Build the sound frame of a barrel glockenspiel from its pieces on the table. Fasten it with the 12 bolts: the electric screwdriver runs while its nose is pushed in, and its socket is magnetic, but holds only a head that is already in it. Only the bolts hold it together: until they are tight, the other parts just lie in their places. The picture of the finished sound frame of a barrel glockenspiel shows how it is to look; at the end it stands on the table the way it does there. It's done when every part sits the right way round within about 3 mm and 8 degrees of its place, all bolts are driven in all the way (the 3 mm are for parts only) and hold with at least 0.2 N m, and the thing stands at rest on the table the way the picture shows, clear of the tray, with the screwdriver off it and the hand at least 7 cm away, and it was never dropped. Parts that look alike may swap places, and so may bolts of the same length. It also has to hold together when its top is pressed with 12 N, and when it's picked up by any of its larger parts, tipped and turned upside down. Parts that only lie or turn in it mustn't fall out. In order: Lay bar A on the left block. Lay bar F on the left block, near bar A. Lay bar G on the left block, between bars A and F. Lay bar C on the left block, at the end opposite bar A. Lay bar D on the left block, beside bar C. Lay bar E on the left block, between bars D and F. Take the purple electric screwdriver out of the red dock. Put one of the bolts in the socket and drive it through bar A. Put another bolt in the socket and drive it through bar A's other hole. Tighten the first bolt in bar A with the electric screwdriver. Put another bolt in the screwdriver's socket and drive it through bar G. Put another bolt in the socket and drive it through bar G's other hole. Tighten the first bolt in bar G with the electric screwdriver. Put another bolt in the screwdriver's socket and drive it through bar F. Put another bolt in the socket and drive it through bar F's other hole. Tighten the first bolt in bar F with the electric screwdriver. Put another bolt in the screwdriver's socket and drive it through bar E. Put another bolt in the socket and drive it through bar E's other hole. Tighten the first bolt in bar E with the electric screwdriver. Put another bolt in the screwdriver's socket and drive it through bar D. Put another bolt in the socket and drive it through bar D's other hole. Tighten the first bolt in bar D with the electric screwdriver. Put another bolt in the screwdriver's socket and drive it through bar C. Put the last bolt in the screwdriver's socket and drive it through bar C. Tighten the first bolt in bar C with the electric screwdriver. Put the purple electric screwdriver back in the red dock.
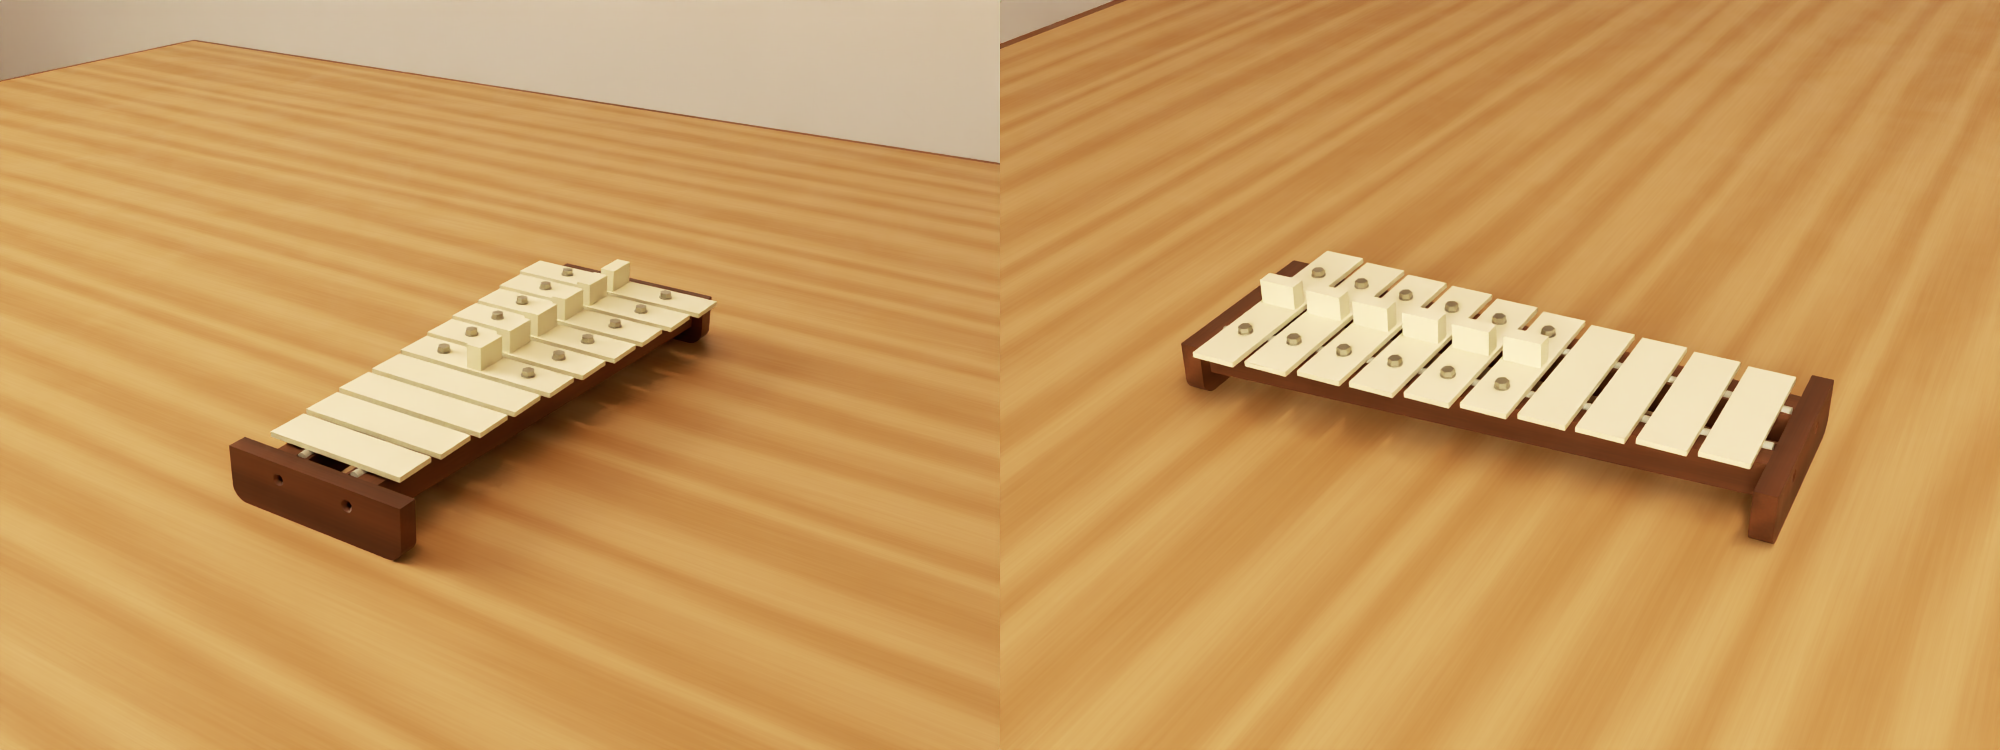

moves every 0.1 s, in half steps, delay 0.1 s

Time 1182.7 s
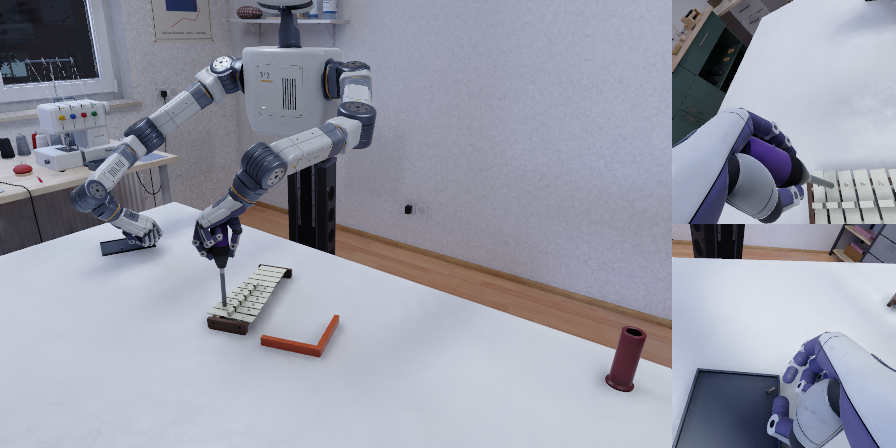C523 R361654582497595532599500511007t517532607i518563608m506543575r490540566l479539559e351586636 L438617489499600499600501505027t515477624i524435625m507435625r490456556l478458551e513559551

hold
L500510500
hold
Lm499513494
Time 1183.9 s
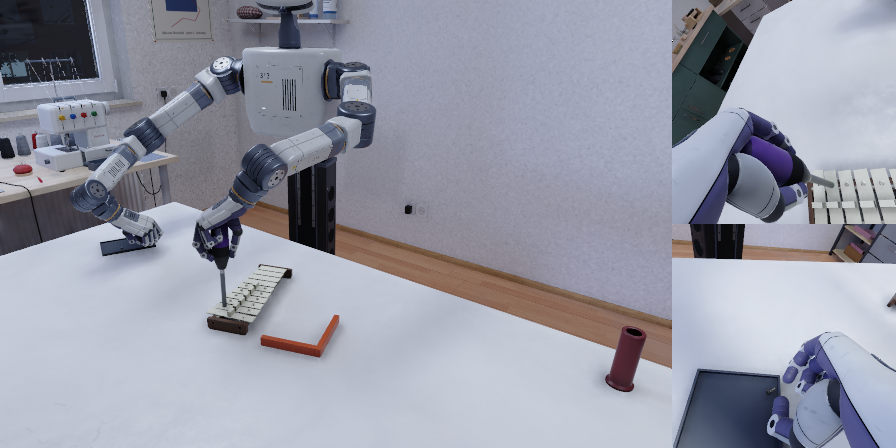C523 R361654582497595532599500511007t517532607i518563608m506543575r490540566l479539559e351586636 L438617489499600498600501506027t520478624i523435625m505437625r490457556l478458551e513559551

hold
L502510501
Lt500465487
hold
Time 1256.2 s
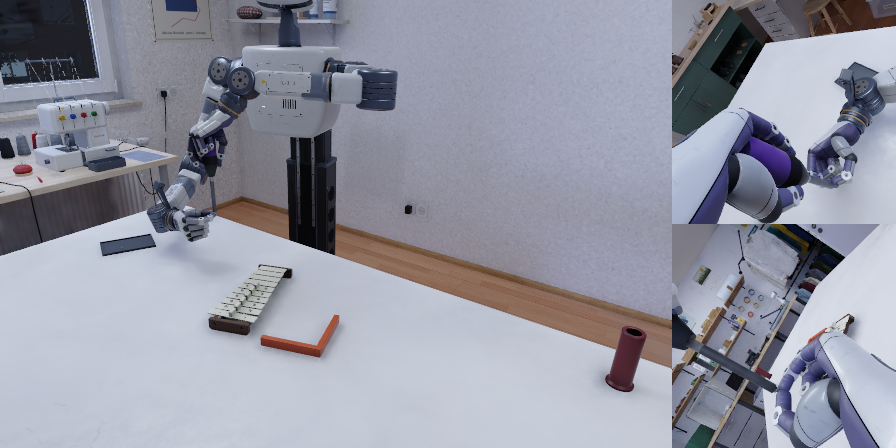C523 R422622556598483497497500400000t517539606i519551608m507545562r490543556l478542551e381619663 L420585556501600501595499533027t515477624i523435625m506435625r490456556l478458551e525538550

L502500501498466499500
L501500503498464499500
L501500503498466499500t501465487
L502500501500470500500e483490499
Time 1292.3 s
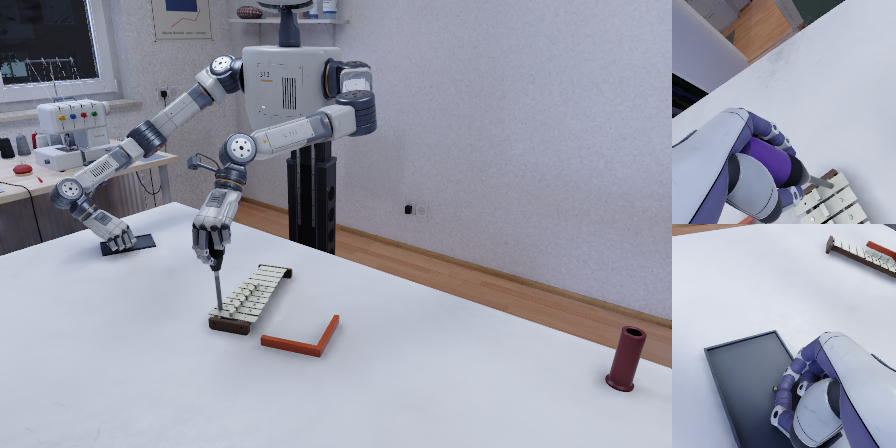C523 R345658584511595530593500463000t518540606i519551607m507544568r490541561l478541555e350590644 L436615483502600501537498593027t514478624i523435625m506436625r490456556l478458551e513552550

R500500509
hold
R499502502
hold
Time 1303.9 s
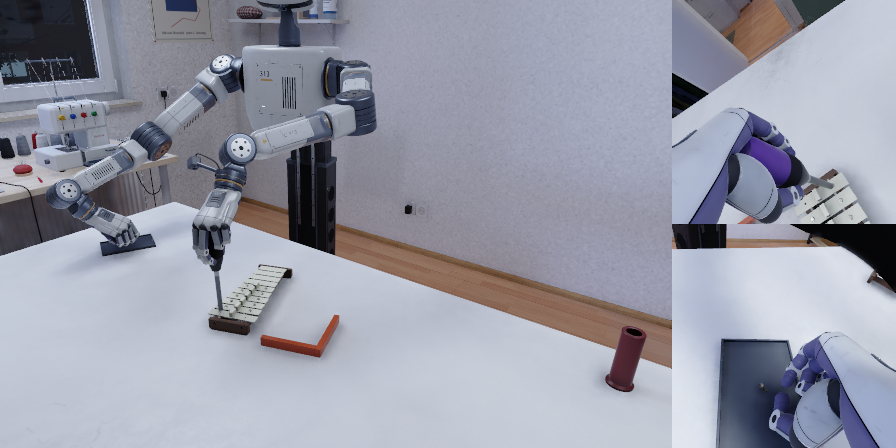C523 R346654583501595532600500496000t518536607i518558608m506543574r490540566l479539559e357589632 L436615483502600501537498593027t514478624i523435625m506436625r490456556l478458551e513552550

R503506519500510500500
R499510517500512500500
R501512512500510500500 Lt502465486
R501512507
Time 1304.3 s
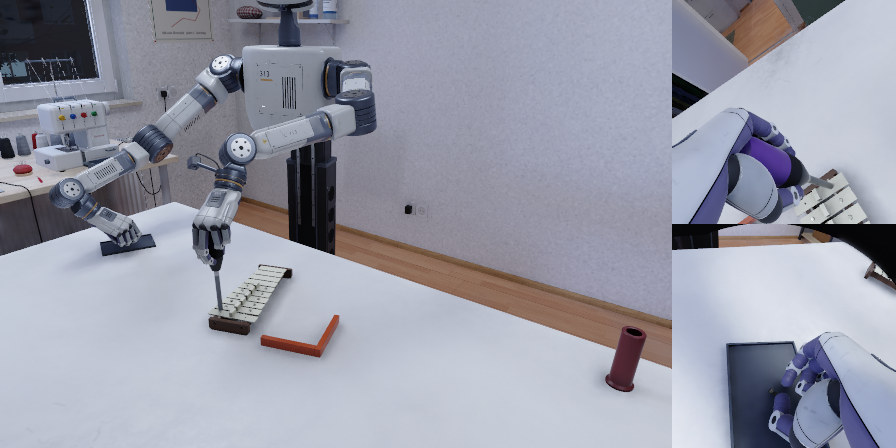C523 R346656586504595532599500489002t517535607i518559608m506544574r490540566l479539559e356593638 L436615483502600501537498593027t514478624i523435625m506436625r490456556l478458551e513552550

R500510504
R501508503 Lt502465487
R499506502
R500504500
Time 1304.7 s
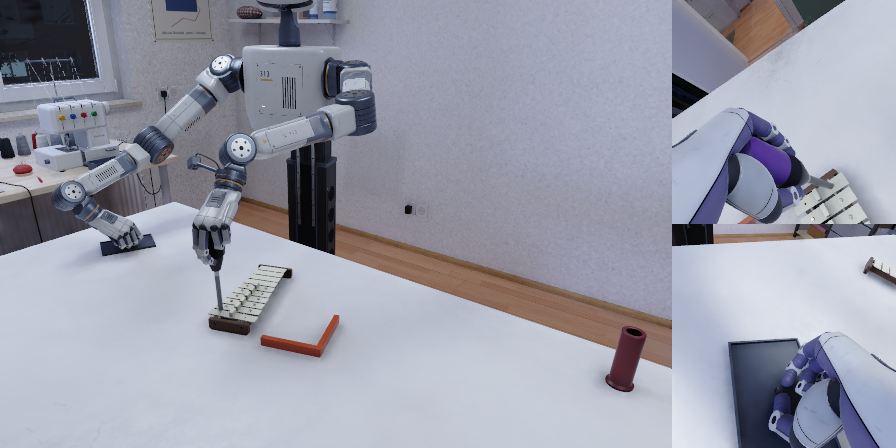C523 R346658587504595532599500487002t517535607i518559608m506544574r490540566l479539559e357593638 L436615483502600501537498593027t514478624i523435625m506436625r490456556l478458551e513552550

hold
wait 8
R499502502
hold
hold
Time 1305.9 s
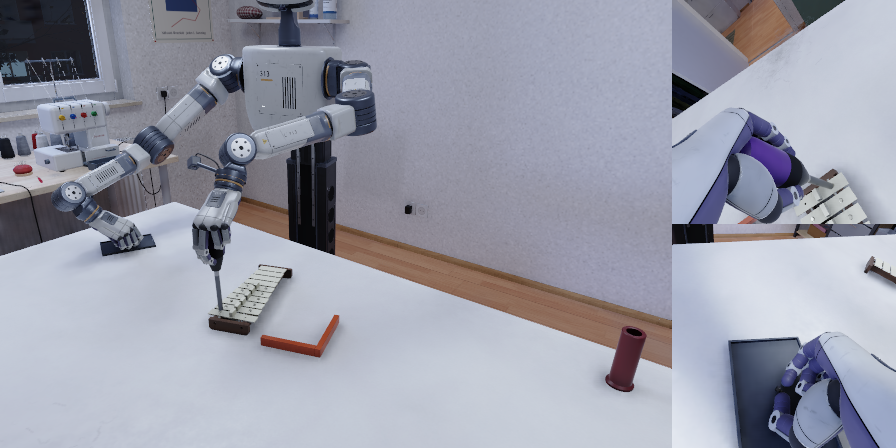C523 R346659587504595532599500487001t518535606i518559608m506544574r490540566l479539559e357593638 L436615483502600501537498593027t514478624i523435625m506436625r490456556l478458551e513552550

R500502500
Ri500499500
Rt500504500i501495500
hold
Ri501495500
Rt500502500i500495500
hold
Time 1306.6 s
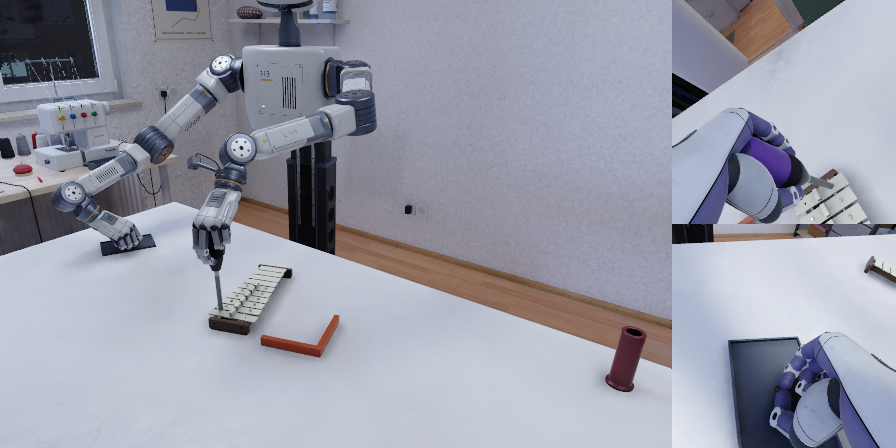C523 R346659587504595532599500487000t518539606i519554608m506544574r490540566l479539559e357593638 L436615483502600501537498593027t514478624i523435625m506436625r490456556l478458551e513552550

Rt500503500i500498500
Rt500500499i500499499
Rt500501499i500498499m500500498r500500498l500500498
Rm500500497r500500497
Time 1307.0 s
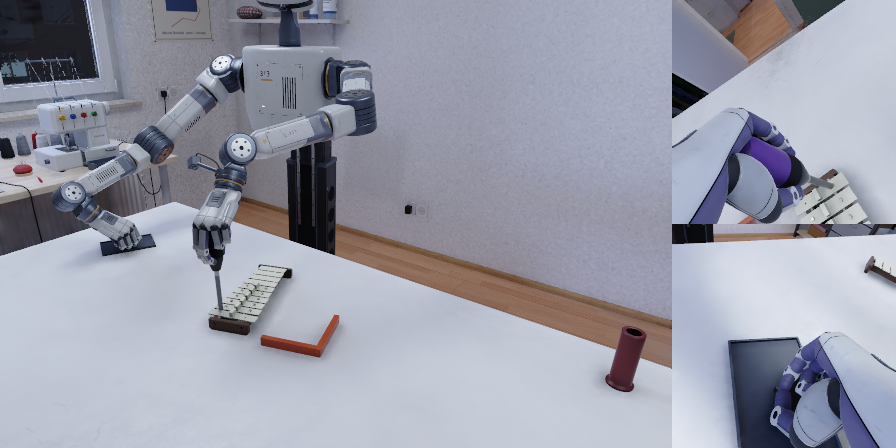C523 R346659587504595532599500487000t518539606i519552608m506543574r490540566l479539559e357593638 L436615483502600501537498593027t514478624i523435625m506436625r490456556l478458551e513552550

Rt500502499i501497499m500500497l500500497
R499502502m500500497r500500497
R499500502m500500497l500501498
R499498502i500498499r500501498 Lt501465487
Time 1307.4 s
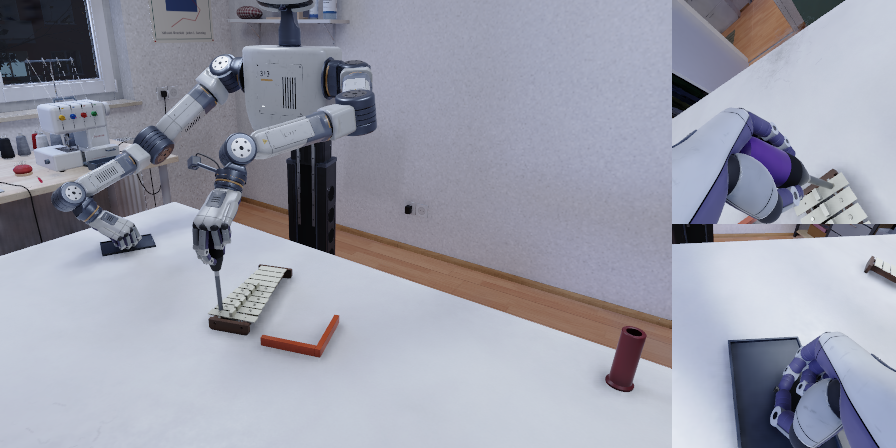C523 R346659587504595532599500487000t518539606i520551608m506544570r490540563l479539556e357593638 L436615483502600501537498593027t514478624i523435625m506436625r490456556l478458551e513552550

R499496502
R500492500m500500499r500501499
Lt502465487i499515495
hold
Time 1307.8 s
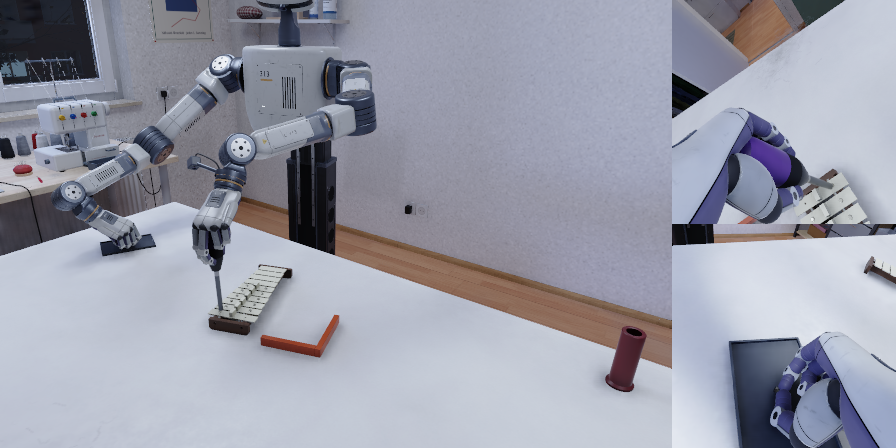C523 R346658587504595532599500487000t518539606i519551608m506544568r490541561l478540555e356593638 L436615483502600501537498593027t514478624i523435625m506435625r490456556l478458551e513552550

hold
hold
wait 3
Rt501505497i501496497m500500499r500500499l501500499
Rt501506497i501495497m500500497r500501497l500501498
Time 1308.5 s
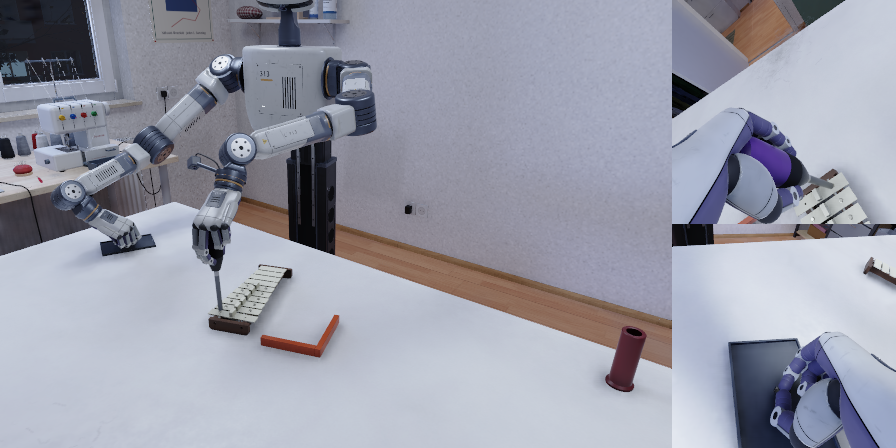C523 R346658587504595532599500487000t518539606i519551608m506544568r490541561l478540555e356593638 L436615483502600501537498593027t514478624i524436625m506435625r490456556l478458551e513552550

Ri501494497
Rm500500497l500501498
Rm500501498r500501498l500501498 Lt503465487i497515494
Rm500501498r500501498
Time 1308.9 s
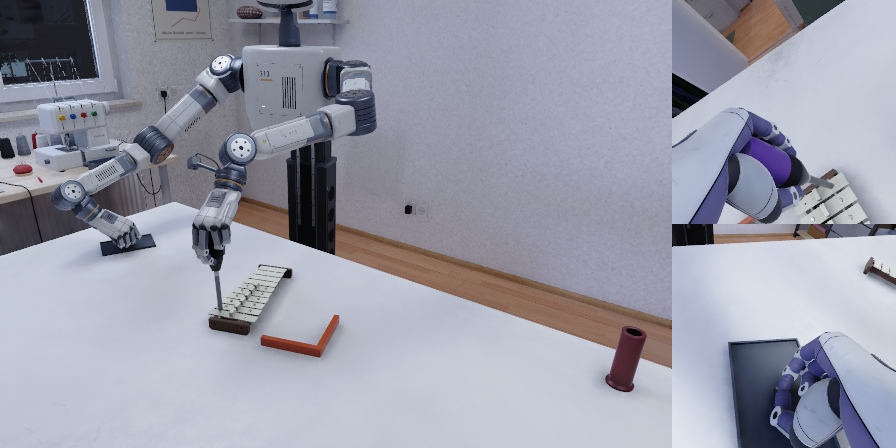C523 R346658587504595532599500487000t518539606i520551608m506544564r490542558l478542553e356593638 L436615483502600501537498593027t514478624i524436625m506435625r490456556l478458551e513552550

Rl500500498
Rr500501499
hold
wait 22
R499488502t502512493i502490493m500500501r500499500l501500501 L499492502
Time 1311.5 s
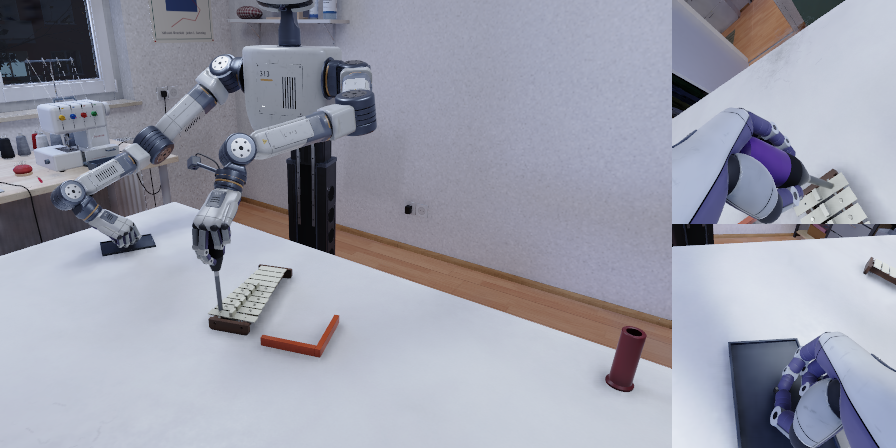C523 R346658587504595532599500487000t518539606i520551608m506545563r490543556l478542551e356593638 L436615483502600501537498593027t514478624i523435625m506435625r490456556l478458551e513552550

R501470503t503518489i503485488 L499484506500502500500i498515495
R504448500503504499500t503519487i504483486 L499478513500506500500
R508430497507510499500t503520487m500500499r499500500e481490513 L496474520500512500500
R516416489515518496500r499501499e473474506 L494472528500516500500
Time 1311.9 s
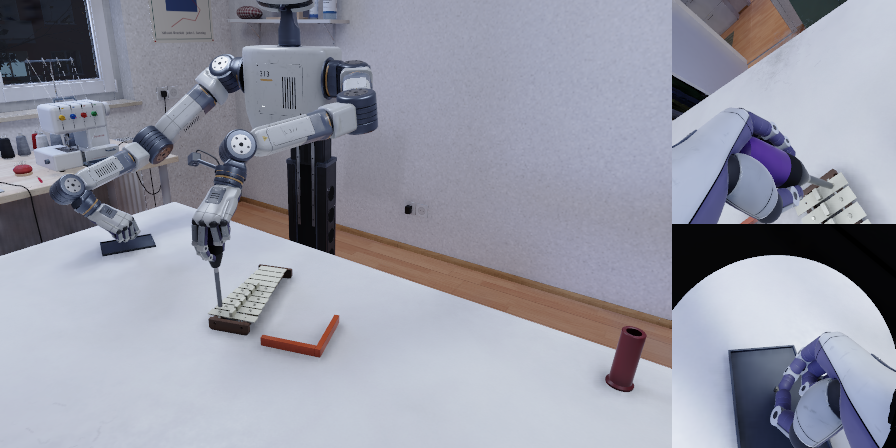C523 R347650587505594533599500485000t518539606i519551608m506545564r490542557l479542551e354592642 L436612484502600501540498592027t514477624i523435625m506435625r490456556l478458551e515550550

R521408483522524494500e469462495 L496470535500518500500
R526410481525526493500t503519487l500500499e474458489 L492468542500520500500
R530418481526526492500e479462489 L491466544500520500500
R532428481525526489500e483466488 L489468545500520500500
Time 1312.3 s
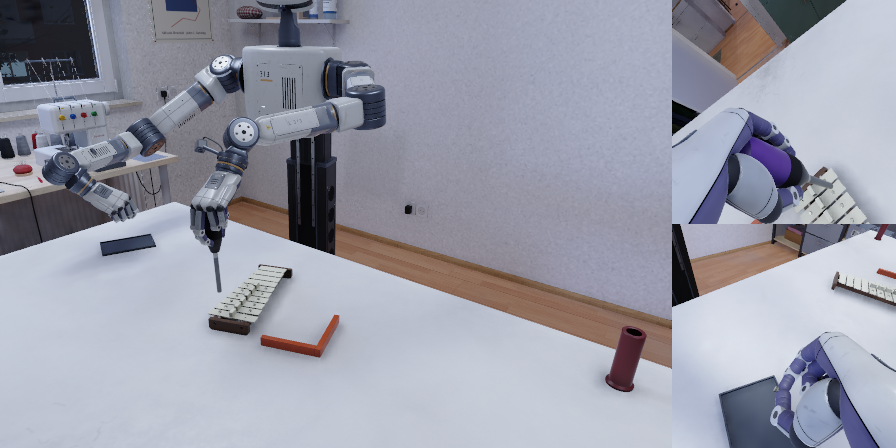C523 R352630584515588546595500469000t518539606i519551608m506545563r490543556l478542551e348584640 L434606492502600500552499585027t514477624i523435625m506435625r490456556l478458551e521547549

R533436480525528489500e487470490 L488472547500518500500t503465487
R533444480523528488500e488474493 L487472549502518501500
R537450479523528486500e488476497 L491472551502518501500
R541456481522528485500 L491472551500518500500
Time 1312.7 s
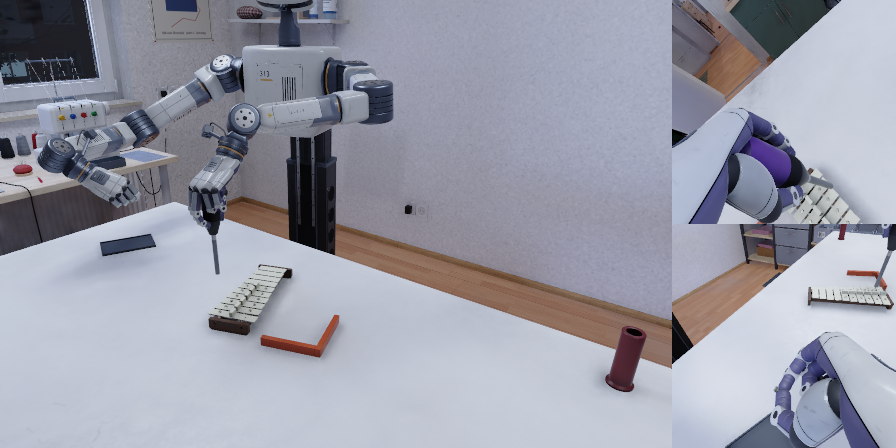C523 R360617579532577556587500450000t518539606i519551608m506545563r490543556l478542551e345578639 L432600502502600500563499577027t514477624i523435625m506435625r490456556l478458551e525544550

R541464481520528485500 L491470551500518500500
R541472481521526483500 L491470551502516501500
R543476477521526483500e502510505 L488472552502516501500e508482501
R543482477519528482500 L488476552500518500500
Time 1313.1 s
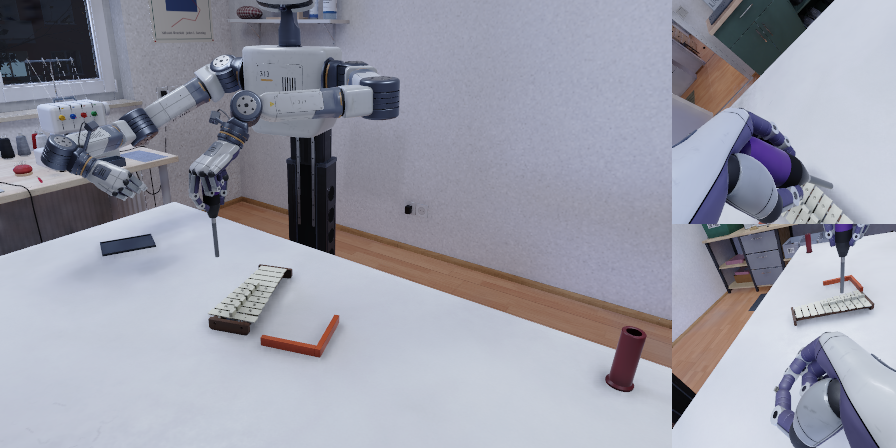C523 R370609575551563559575500434000t518539606i519551608m506545563r490543556l478542551e346580639 L430594513502600499573499569027t514477624i523435625m506435625r490456556l478458551e528541550

R539486480517528481500 L489476550500518500500
R543490482515528480500 L489476550500516500500
R546494481515528480500 L491476551500516500500
R548500480514526478500 L491476551500518500500
